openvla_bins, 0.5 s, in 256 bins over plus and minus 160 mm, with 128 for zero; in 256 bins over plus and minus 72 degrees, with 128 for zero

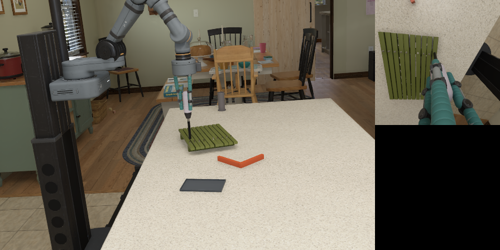R -1 -80 1870, 8 96 27, -51 27 -81, 34. Base. Camera 631, -8 -96 -27

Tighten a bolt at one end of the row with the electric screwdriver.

127 130 131 128 128 128 0 128 128 128
